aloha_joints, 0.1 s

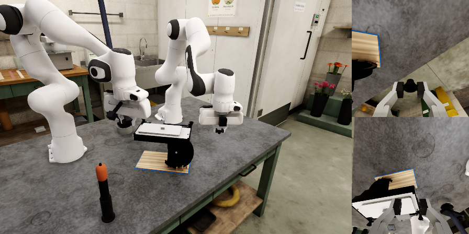R joints 36 -23 -11 150 -4 52 -88, 419 -186 280, -1 1 -100, -89 -46 0, 30. L joints 12 14 5 124 -2 43 -21, 600 196 189, 0 0 -100, 64 77 0, 22. Camera 1132 -550 649, -69 60 -41, 65 76 2
[0.202, 0.238, 0.093, 2.158, -0.036, 0.743, -0.370, 0.27, 0.633, -0.395, -0.186, 2.623, -0.067, 0.906, -1.541, 0.37]

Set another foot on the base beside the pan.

[0.255, 0.223, 0.122, 2.120, -0.041, 0.797, -0.270, 0.17, 0.558, -0.393, -0.231, 2.626, -0.099, 0.894, -1.516, 0.37]
